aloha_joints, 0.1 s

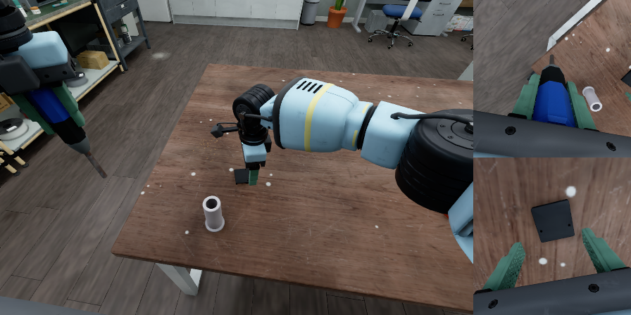R joints 118 -1 -103 59 -85 77 -45, 581 24 803, 1 0 -100, 97 25 1, 76. L joints 136 64 -81 112 -74 109 -93, 441 330 1047, 0 0 -100, 58 -81 0, 33. Torso joints 367. Base. Head 8 48. Camera 206 11 1266, 66 9 -74, 14 -99 0
[2.372, 1.110, -1.418, 1.950, -1.297, 1.895, -1.624, 0.30, 2.051, -0.011, -1.805, 1.037, -1.491, 1.347, -0.782, 0.69, 0.367, 0.000, 0.000, 0.000, 0.138, 0.839]

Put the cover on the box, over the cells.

[2.374, 1.109, -1.416, 1.950, -1.295, 1.897, -1.623, 0.00, 2.019, -0.038, -1.814, 0.981, -1.502, 1.328, -0.805, 0.69, 0.367, 0.000, 0.000, 0.000, 0.138, 0.839]
